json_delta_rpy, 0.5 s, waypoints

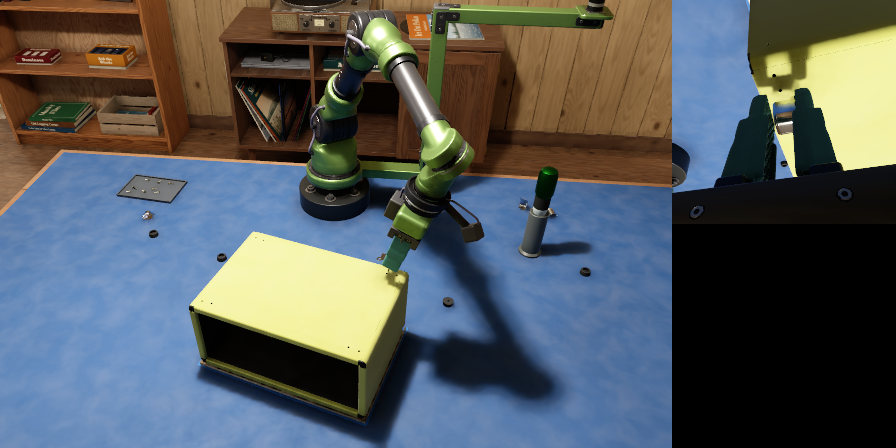R 416 160 190, -6 -29 -95, 96 -29 3, 18. Camera 1140 166 814, -78 -11 -61, -13 99 -1

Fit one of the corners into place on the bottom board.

{"arm": {"position": {"x": -8.1, "y": 35.5, "z": -23.5}, "rotation": {"roll": -0.3, "pitch": 1.8, "yaw": 1.8}, "grip": 0.17}}
